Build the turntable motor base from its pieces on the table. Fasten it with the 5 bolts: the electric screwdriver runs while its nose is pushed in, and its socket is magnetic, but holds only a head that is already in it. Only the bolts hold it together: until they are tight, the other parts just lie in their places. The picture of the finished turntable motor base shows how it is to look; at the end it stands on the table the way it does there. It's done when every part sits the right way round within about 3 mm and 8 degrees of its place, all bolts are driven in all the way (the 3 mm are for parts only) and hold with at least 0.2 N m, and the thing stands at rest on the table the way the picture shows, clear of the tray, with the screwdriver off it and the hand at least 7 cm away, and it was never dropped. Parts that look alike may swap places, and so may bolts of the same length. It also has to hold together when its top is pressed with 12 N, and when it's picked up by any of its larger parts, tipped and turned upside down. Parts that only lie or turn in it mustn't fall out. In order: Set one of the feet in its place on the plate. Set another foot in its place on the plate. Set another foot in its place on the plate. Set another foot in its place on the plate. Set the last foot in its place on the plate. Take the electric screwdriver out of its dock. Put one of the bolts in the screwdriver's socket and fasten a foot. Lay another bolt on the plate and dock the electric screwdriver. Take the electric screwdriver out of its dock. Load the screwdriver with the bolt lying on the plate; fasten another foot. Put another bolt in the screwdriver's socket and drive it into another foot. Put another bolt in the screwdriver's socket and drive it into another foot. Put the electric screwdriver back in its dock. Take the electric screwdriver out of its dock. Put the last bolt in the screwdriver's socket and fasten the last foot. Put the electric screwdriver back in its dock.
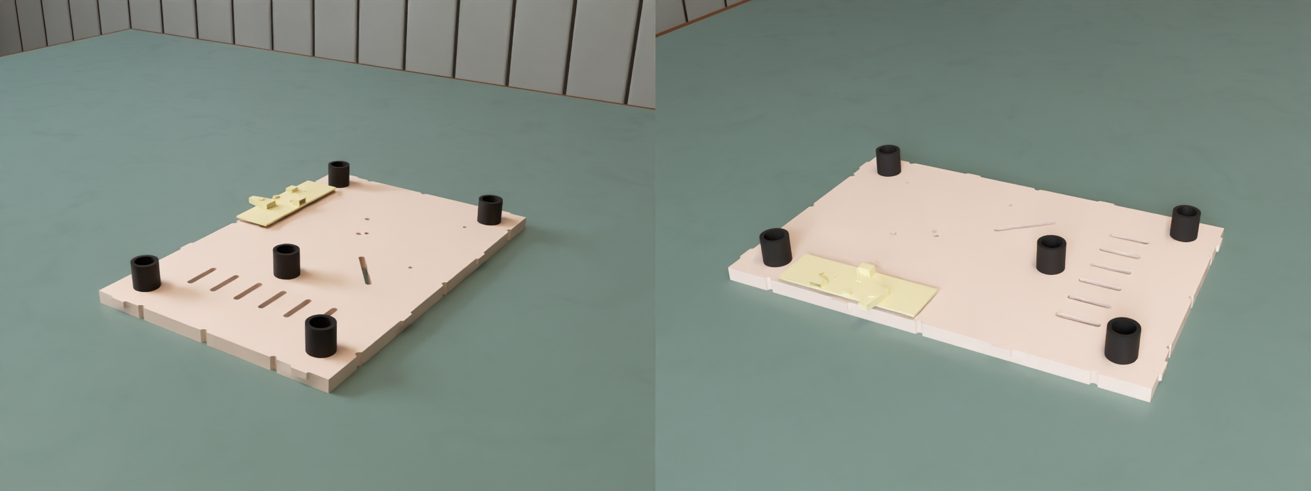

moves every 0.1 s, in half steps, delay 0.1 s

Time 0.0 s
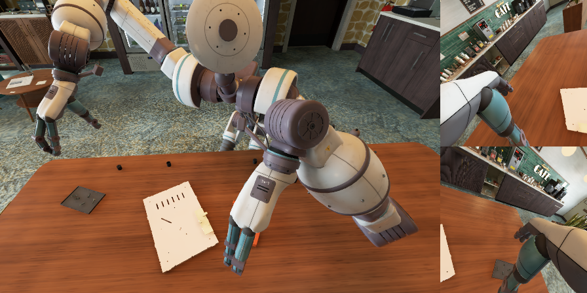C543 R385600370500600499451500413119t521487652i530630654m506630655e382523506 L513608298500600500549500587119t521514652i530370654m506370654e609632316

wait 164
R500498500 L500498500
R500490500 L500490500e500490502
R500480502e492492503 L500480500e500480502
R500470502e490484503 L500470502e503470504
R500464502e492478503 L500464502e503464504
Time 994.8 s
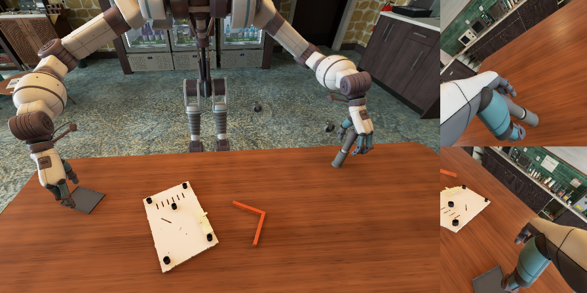C543 R366649352502600499539499408060t521503653i522613654m508554593e319575482 L639646410504600506469495595078t521491653i534393654m509393654e625600546

L500404500
L500404500
L500414500
L498430498
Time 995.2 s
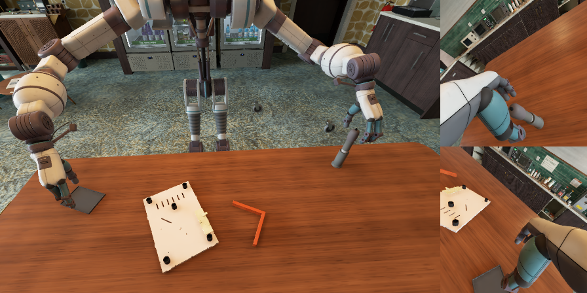C543 R366649352502600499539499408060t521503653i522613654m508554593e319575482 L639629410504600506469496595079t521492653i534392654m509392654e629594545

L500452498
L500470498
L502484500
hold
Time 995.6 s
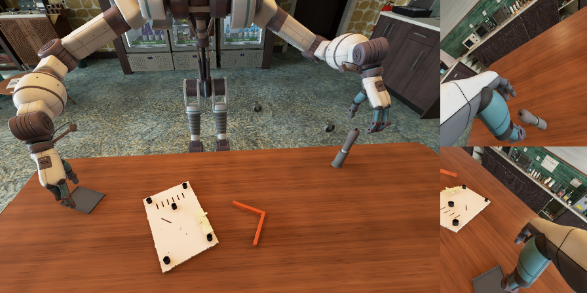C543 R366649352502600500539499408060t521503653i522613654m508554593e319575482 L639617410504600506469495595079t521492653i534392654m509392654e632590543

hold
hold
hold
hold
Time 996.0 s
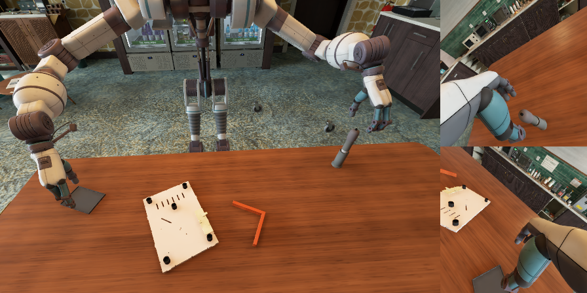C543 R366649352502600500539499408060t521503653i522613654m508554593e319575482 L639617410504600506469495595079t521492653i534392654m509392654e632590543

hold
hold
hold
hold
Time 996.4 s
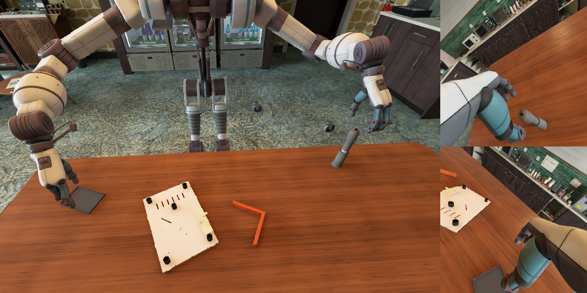C543 R366649352502600500539499408060t521503653i522613654m508554593e319575482 L639617410504600506469495595079t521492653i534392654m509392654e632590543

done
